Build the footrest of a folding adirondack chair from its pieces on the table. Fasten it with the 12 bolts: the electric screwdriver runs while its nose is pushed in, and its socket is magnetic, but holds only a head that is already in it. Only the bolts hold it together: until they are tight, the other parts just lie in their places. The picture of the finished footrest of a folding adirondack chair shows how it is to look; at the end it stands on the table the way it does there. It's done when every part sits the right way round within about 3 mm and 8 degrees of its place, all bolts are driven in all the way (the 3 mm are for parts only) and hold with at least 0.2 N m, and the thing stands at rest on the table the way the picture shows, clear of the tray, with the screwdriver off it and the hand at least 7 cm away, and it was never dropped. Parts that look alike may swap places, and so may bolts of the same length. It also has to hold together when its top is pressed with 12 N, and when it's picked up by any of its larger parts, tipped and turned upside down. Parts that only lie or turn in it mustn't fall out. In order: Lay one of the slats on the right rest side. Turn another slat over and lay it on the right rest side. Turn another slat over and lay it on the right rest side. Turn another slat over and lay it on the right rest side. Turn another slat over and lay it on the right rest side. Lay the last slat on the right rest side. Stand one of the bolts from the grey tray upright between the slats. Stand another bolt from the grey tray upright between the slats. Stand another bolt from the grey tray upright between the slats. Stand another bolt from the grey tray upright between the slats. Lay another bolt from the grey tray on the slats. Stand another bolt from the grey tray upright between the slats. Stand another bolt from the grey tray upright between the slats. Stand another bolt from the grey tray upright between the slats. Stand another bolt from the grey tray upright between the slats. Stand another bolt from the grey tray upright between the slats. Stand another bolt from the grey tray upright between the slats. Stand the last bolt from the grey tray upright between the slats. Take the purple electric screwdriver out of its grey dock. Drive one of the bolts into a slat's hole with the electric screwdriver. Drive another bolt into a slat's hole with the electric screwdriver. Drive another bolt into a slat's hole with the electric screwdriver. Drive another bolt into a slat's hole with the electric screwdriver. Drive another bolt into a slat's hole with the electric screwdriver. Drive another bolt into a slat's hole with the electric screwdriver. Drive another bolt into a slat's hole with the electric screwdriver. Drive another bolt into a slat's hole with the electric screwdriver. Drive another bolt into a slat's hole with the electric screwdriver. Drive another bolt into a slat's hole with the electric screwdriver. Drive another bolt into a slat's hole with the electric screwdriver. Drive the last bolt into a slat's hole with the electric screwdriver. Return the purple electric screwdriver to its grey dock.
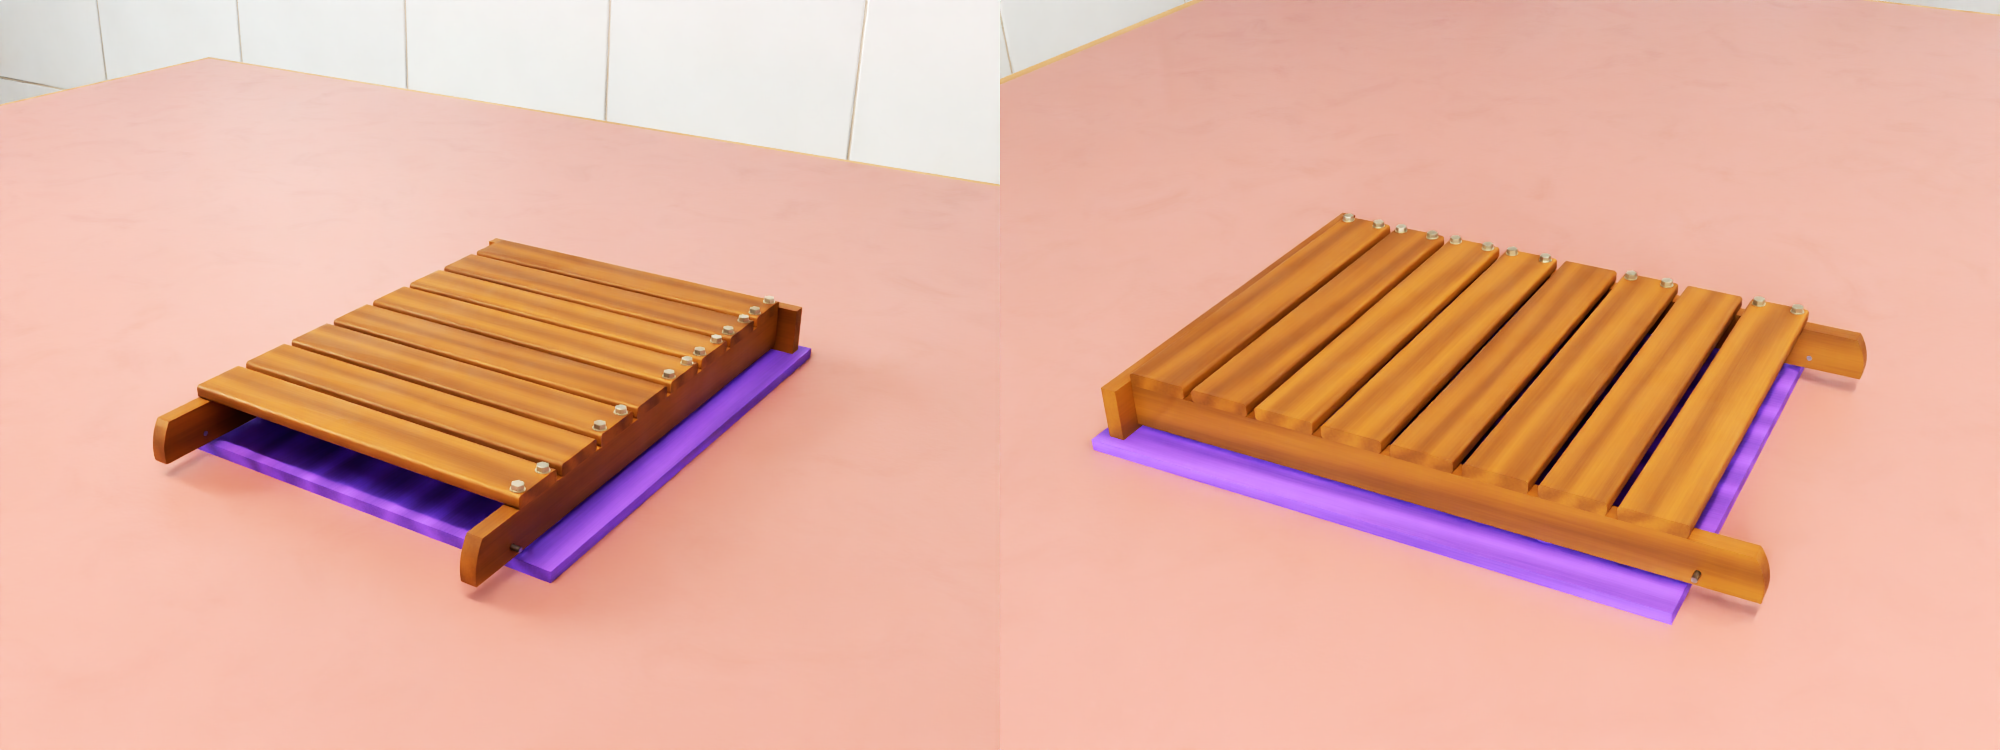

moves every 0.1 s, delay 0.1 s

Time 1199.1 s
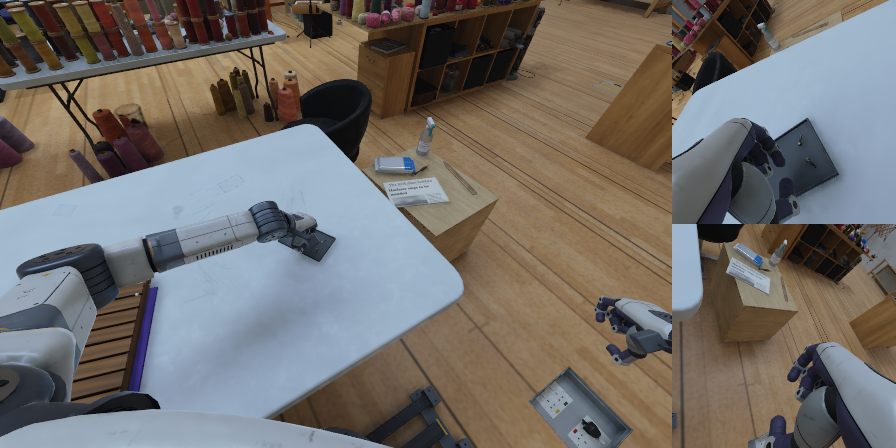C549 R628641297500600500521500598027t516518607i516576607m506544575r490540566l479539559e619601191 L477664369501600500458500409006t518468607i518438608m506456574r490460566l478461559e398598302 E512549

L498499500500475501500e511511499
L496500500500475501500
L497499500500475500500
L497499499500475500500
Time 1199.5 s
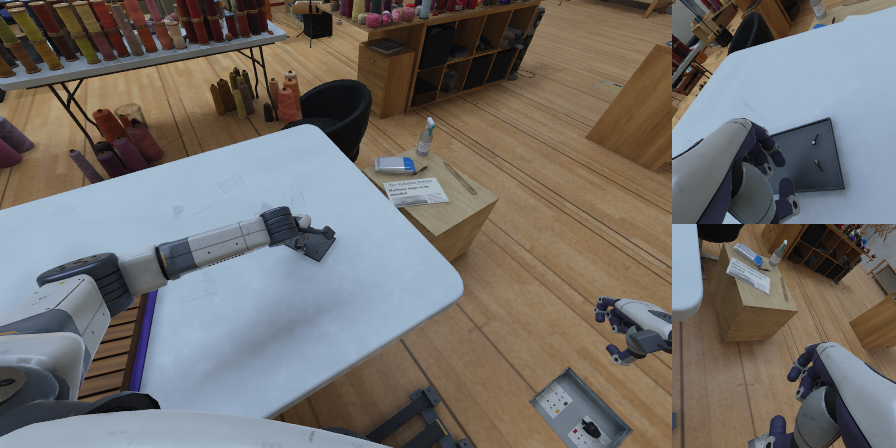C549 R628641297500600500521500598027t516518607i516576607m506544575r490540566l479539559e619601191 L476664369500600500491500400006t518468607i518438608m506456574r490460566l478461559e402603301 E512549

L497499499500475500500
L497499500500475501500
L496499500500475501500e518508505
L497499499499476501500
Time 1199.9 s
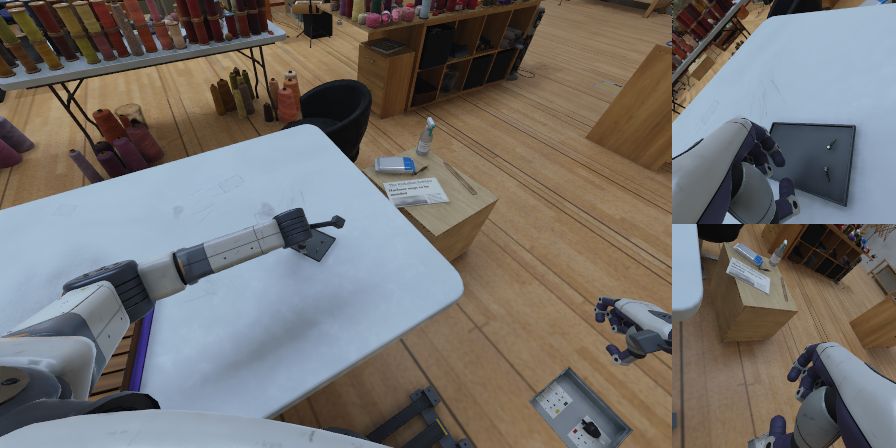C549 R628641297500600500521500598027t516518607i516576607m506544575r490540566l479539559e619601191 L475663369501600500530500405006t518468607i518438608m506456574r490460566l478461559e410608301 E512549

L497499500500476500500
L497499500500475500500
L497499500500475501500
L497499500499476501500
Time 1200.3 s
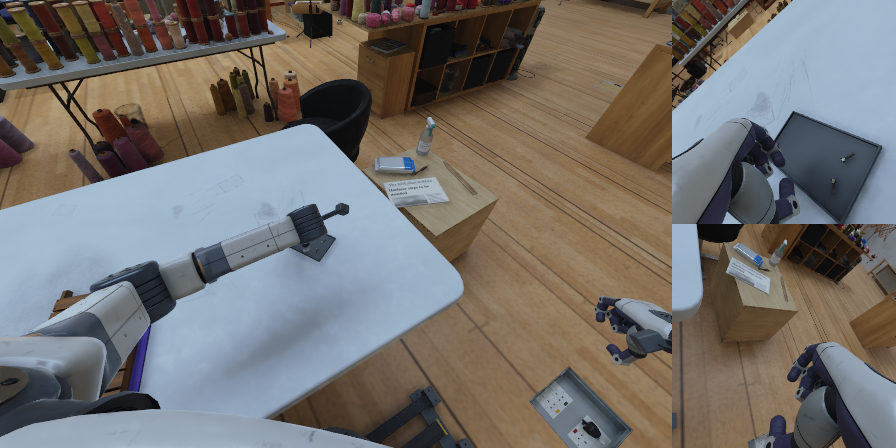C549 R628640297500600500521500598027t516518607i516576607m506544575r490540566l479539559e619601191 L473663369501600500556499417006t518468607i518438608m506456574r490460566l478461559e416611302 E512549

L498499501500477500500
L497500501500478500500
L498500500500481500500
L498499500500485501500e513500504
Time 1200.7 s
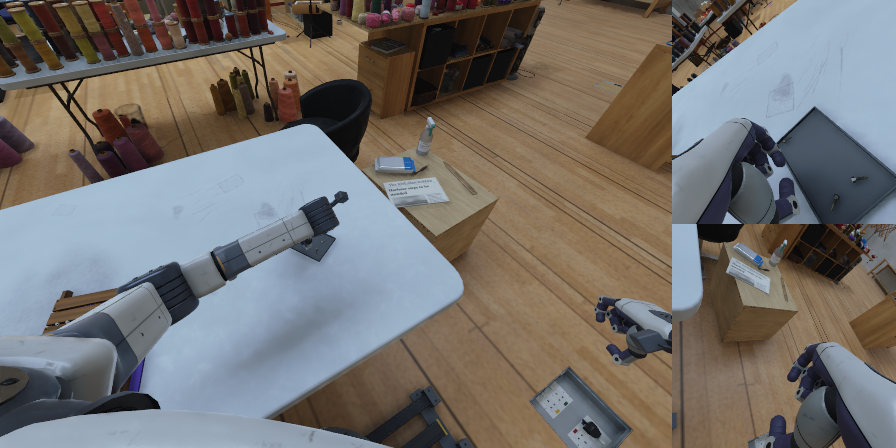C549 R628640297500600500521500598027t516518607i516576607m506544575r490540566l479539559e619601191 L472663369501600500581499441006t518468607i518438608m506456574r490460566l478461559e426614303 E512549

L499499500500490501500
L499500500500493500500
L500501499500496500500
L499500499500498500500
